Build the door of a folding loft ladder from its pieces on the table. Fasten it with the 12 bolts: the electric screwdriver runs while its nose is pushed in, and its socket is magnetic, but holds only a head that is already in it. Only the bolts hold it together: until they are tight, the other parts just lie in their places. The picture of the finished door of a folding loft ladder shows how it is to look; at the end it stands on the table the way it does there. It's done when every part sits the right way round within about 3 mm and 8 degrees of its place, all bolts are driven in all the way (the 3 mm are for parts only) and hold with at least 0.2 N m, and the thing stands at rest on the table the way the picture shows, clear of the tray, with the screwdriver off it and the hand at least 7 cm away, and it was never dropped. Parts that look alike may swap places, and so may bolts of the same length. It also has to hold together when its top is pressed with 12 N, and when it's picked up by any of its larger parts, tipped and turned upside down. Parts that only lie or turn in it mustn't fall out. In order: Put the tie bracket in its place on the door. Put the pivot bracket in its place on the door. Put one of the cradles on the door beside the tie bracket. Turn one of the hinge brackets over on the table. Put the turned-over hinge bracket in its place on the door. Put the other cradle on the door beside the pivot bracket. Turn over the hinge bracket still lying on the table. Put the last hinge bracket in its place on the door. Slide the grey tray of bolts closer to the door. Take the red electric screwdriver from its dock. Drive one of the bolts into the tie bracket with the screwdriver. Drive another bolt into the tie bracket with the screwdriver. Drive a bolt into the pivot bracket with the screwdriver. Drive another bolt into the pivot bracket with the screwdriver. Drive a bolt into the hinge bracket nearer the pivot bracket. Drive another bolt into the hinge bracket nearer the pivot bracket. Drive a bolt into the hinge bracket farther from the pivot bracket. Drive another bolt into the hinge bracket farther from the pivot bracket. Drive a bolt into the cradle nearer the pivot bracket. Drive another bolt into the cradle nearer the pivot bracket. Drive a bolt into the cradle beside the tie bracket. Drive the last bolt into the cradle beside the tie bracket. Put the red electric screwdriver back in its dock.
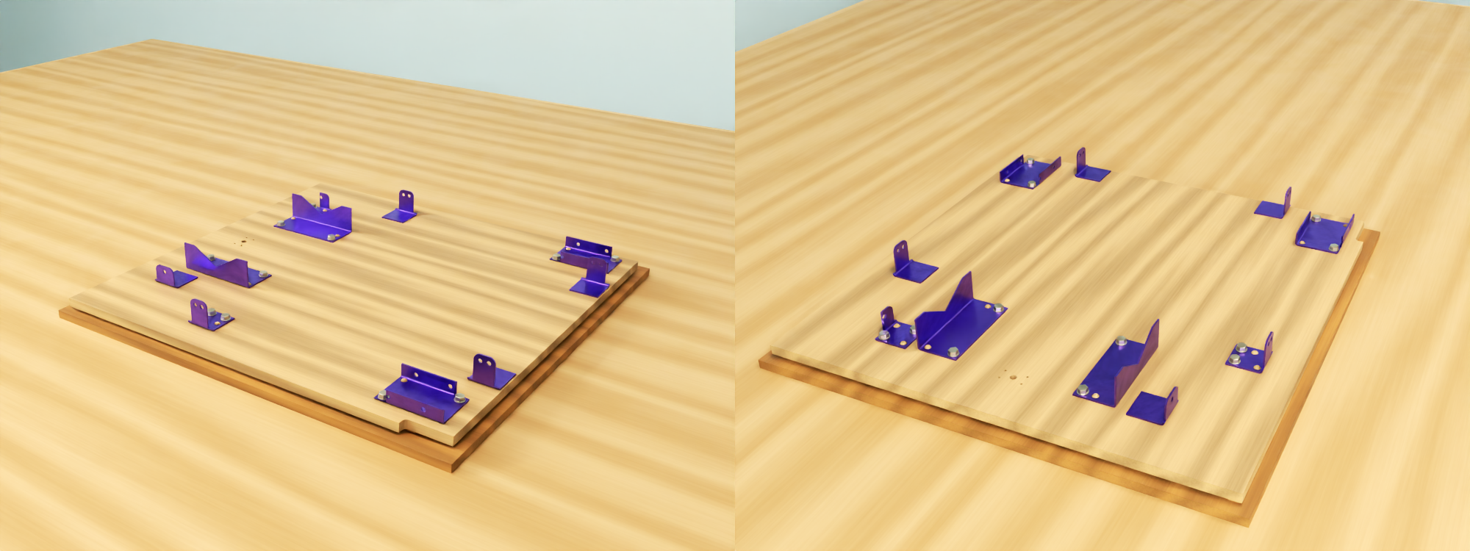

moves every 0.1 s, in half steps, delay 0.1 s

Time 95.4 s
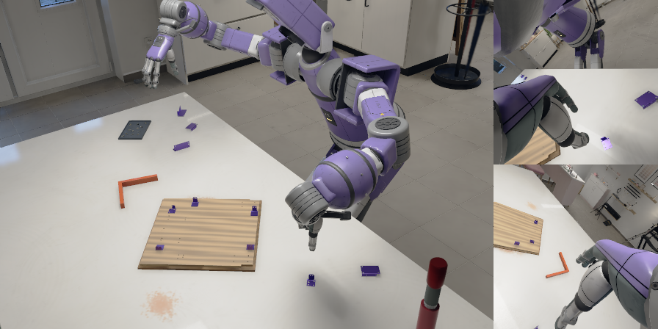C533 R420670641500600500446501416096t515488623i521606624m504606625r487607622e461662717 L526713484501600505491505400025t515483625i515430626m506457574r490459566e573659506

L500550500t500490500i500504500
L499548502t500491498i501511497m500500499r500500499
L499548502t502479493i504523492m500500497r500500497
L500546502t503474490i505527489
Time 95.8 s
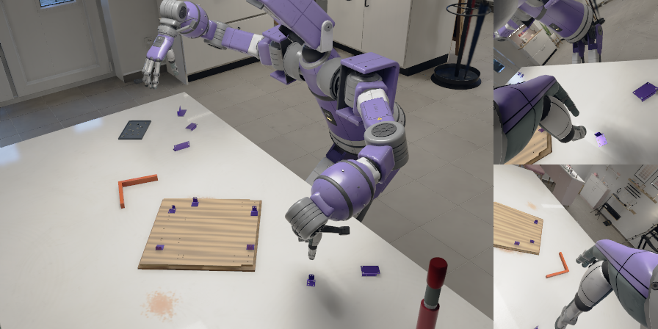C533 R420670641500600500446501416096t515488623i521606624m504606625r487607622e461661717 L526723484501600505492505400007t515471624i516440624m506457574r490459566e571662506

L500540500t501484494i502513494m500500497r500500497
L500530498t499509504i497484505m500500502r500500502
L500520498
L501512498
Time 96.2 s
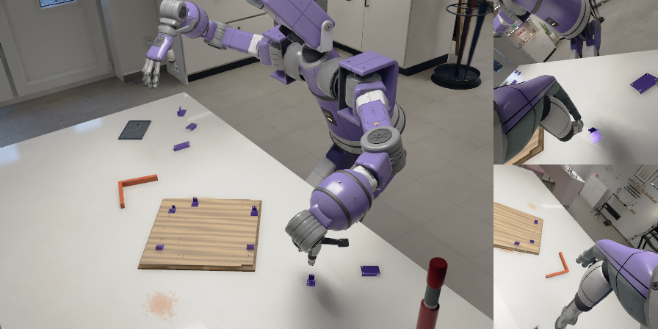C533 R420670641500600500446501416096t515488623i521606624m504606625r487607622e461661717 L526731484501600505492505400000t515464622i517445623m506457572r490460564e570666506

hold
L500500500
hold
hold
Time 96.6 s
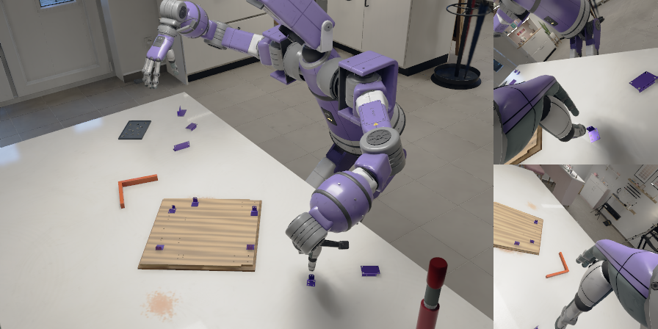C533 R420670641500600500446501416096t515488623i521606624m504606625r487607622e461661717 L526732484501600505491505400009t515470625i515436625m506456574r490459566e570667506

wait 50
L500506500
L500516502
L500528502
L500536502500502500500
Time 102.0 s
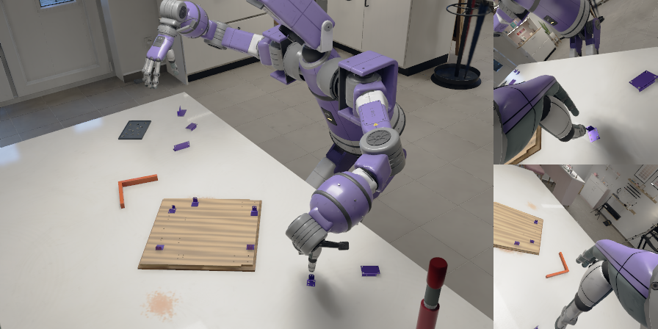C533 R420670641500600500446501416096t515488623i521606624m504606625r487607622e461661717 L526733484501600505492505400009t515471625i515436625m506456574r490459566e570667506

L500542502
L499542502
L498536500
L498526500
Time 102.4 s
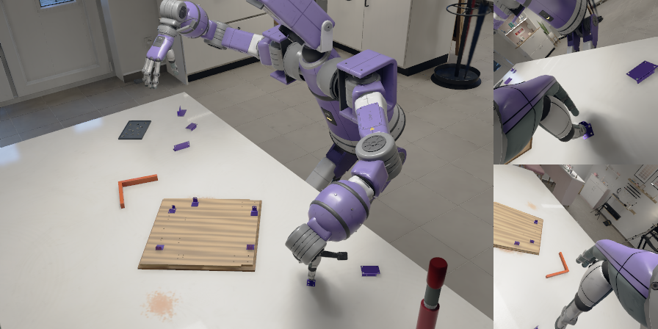C533 R420670641500600500446501416096t515488623i521606624m504606625r487607622e461661717 L526741485501600505491505401009t515471625i515436625m506456574r490459566e567671507

L500516500
L500508500
L500504500
hold
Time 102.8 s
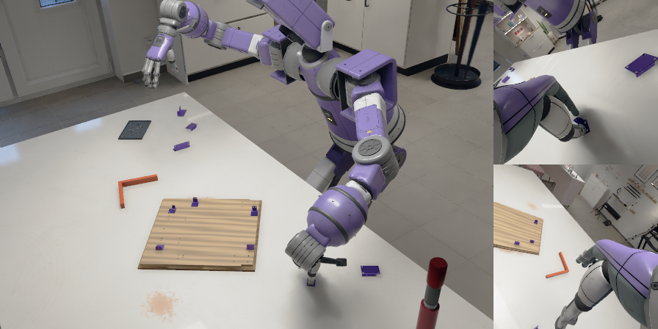C533 R420670641500600500446501416096t515488623i521606624m504606625r487607622e461661717 L526745485501600505491505401009t515470625i515436625m506456574r490459566e566673507

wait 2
Lt499501500
hold
L500502500
L500500502t499498500i500502500
Lt500495500i501504500
Li501505500
L500500500t500495500i500505500
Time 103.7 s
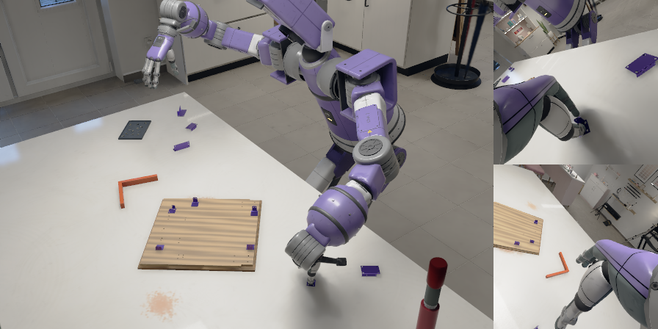C533 R420670641500600500446501416096t515488623i521606624m504606625r487607622e461661717 L526745485501600505491505401005t515468624i516438625m506456574r490459566e566673507

Lt500495500i500504500
Lt500496500i500505500
Lt500495500i501505500
Lt500495500i501505500
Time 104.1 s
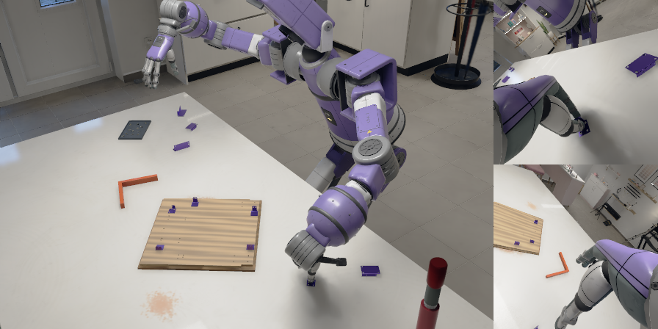C533 R420670641500600500446501416096t515488623i521606624m504606625r487607622e461661717 L526745485501600505491505401000t515462625i516444626m506456574r490459566e566673507

Lt500495500i501505500
Lt500496499i500504499
Lt501495498i501506498m500500497r500500497
hold
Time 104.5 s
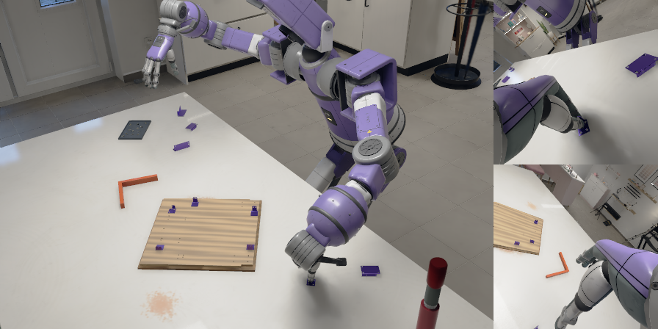C533 R420670641500600500446501416096t515488623i521606624m504606625r487607622e461661717 L526745485501600505491505401000t515460625i516447626m506456574r490459566e566673507

Lt500493498i501507498m500500497r500500497
Lm500500497r500500497
L500498500m500500497
L502494500t501493498m500500497r500499497
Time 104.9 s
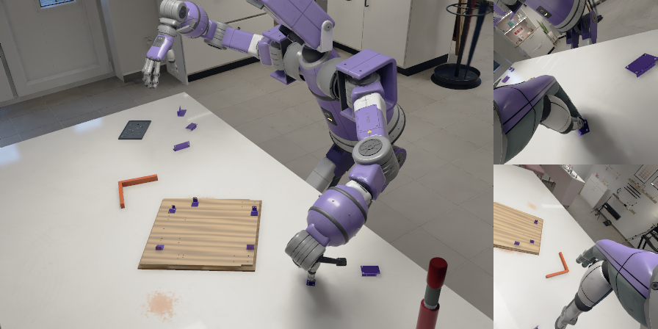C533 R420670641500600500446501416096t515488623i521606624m504606625r487607622e461661717 L526745485501600505491505401000t515459625i516448626m506456570r490459561e566673507

L502488500m500500497
L500472500
L498456499
L498454499e507474496
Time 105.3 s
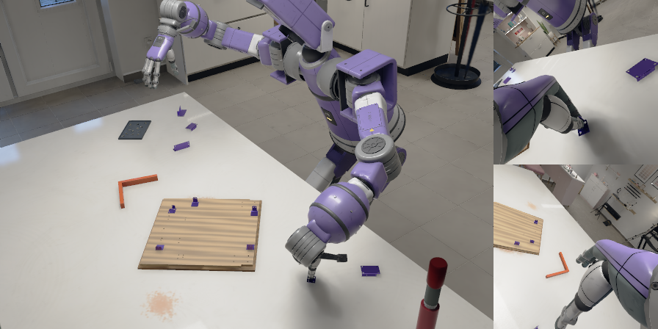C533 R420670641500600500446501416096t515488623i521606624m504606625r487607622e461661717 L526741485501600505491505401000t515459625i516448626m506456566r490458559e568672507

L500462498
L502480500
hold
hold
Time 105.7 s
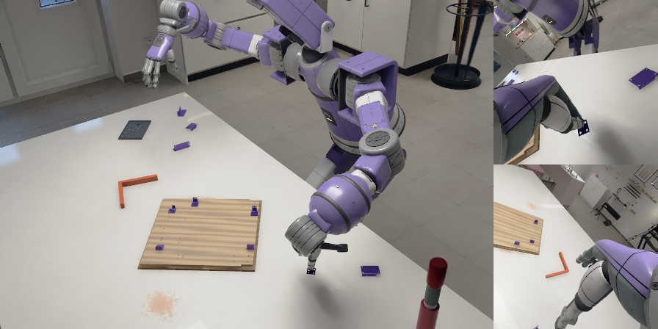C533 R420670641500600500446501416096t515488623i521606624m504606625r487607622e461662717 L526734485501600505491505401000t515459625i516448626m506456566r490458559e569667506

hold
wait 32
L498498500
L492498502500492500500
L484496504500482498500
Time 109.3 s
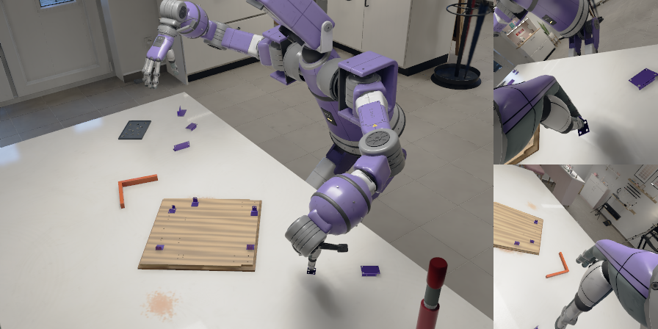C533 R420670641500600500446501416096t515488623i521606624m504606625r487607622e461662717 L526734485501600505491505401000t515459625i516448626m506456566r490458559e569668506

L471492507500468498500
L459488508500456498500
L447486512498444499500
L442486515498436499500
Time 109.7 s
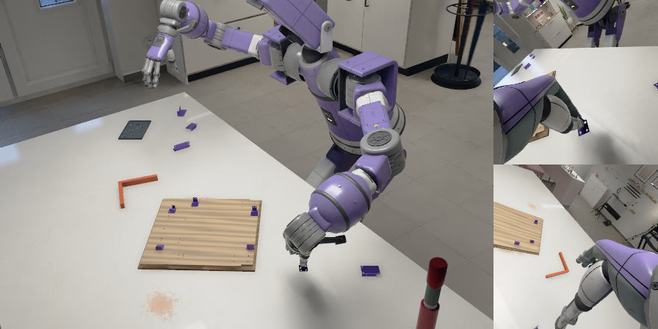C533 R420670641500600500446501416096t515488623i521606624m504606625r487607622e461662717 L519732486502600504517504402000t515459625i516448626m506456566r490458559e570667506

L438486516498432500500e529486500
L436486517498430500500
L436486515498432500500
L438488514498432500500
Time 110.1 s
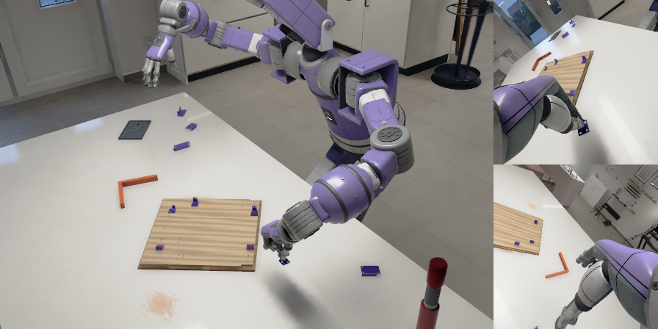C533 R420670641500600500446501416096t515488623i521606624m504606625r487607622e462661717 L506730490501600503562502421000t515459625i516448626m506456566r490458559e575665506

L436488515498432500500
L436490515498430500500e512484499
L433494513498430500500
L433494513498430500500
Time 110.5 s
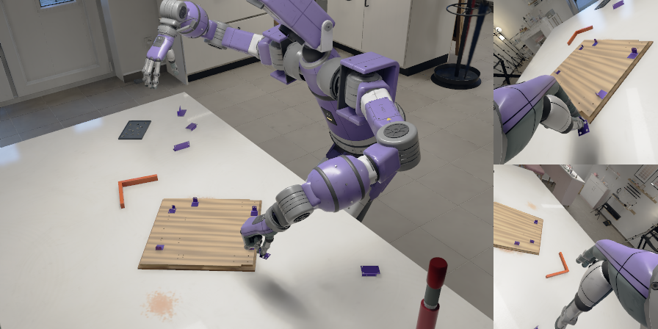C533 R420670641500600501446501416096t515488623i521606624m504606625r487607622e462661717 L493728493501600503592500461000t515459625i516448626m506456566r490458559e579663506

L436496515498432500500
L440502516496434501500e465466500
L440502516496436501500
L440502514496438501500e447484502
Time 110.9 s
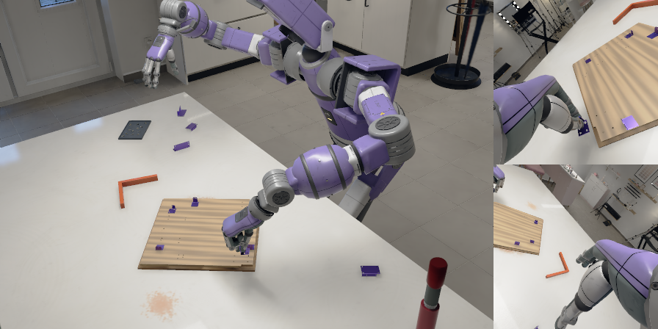C533 R420670641500600500446501416096t515488623i521606624m504606625r487607622e461661717 L480727496501600502600499508000t515459625i516448626m506456566r490458559e574658506

Re498504499 L440504514498436500500
L435504513496432501500
L431502514495430503500
L434512515496430501500
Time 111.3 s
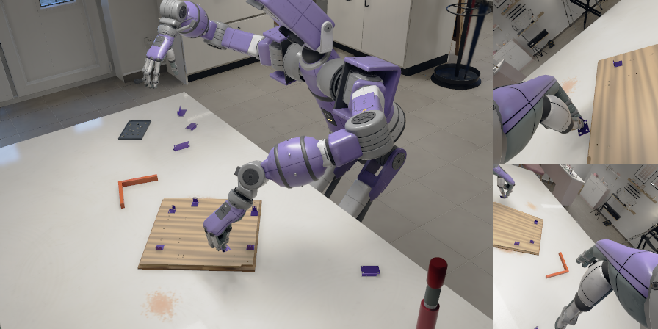C533 R420670641500600500446501416096t515488623i521606624m504606625r487607622e461661717 L467728499500600501585499552000t515459625i516448626m506456566r490458559e561655507

L432512516496430501500
L434514515496430501500
L436514515496432501500
L438512516496432501500e386522567
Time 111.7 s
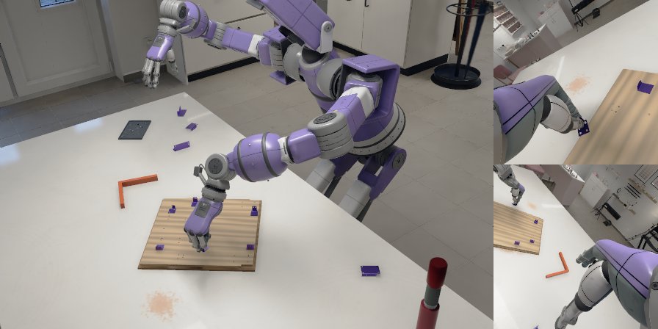C533 R420670641500600501446501416096t515488623i521606624m504606625r487607622e461661717 L453731502499600499549501587000t515459625i516448626m506456566r490458559e540658513

L442510515496436501500
L446510515498444500500
L461512509498458499500
L473506508498470500500
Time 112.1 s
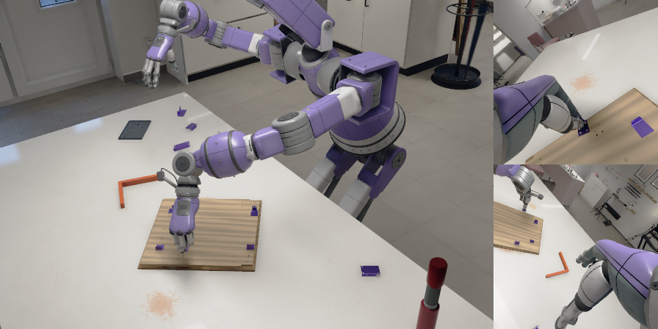C533 R420670641500600501446501416096t515488623i521606624m504606625r487607622e462660717 L441733504500600498508502600000t515459625i516448626m506456566r490458559e518663528

L487504505498484500500
hold
hold
hold
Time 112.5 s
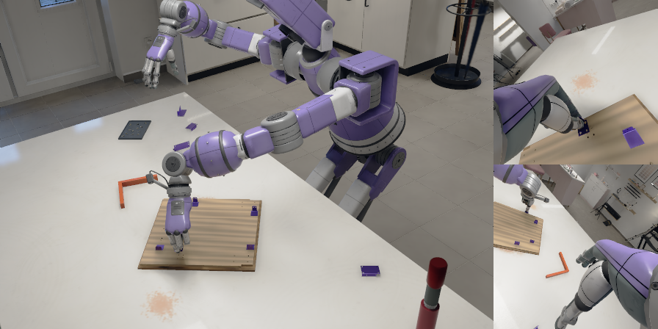C533 R420670641500600501446501416096t515488623i521606624m504606625r487607622e462660717 L438734505500600497498503600000t515459625i516448626m506456566r490458559e511667536

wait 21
L498502500
L498508500498500500500
L500518502494500501500
L500526502492498500500
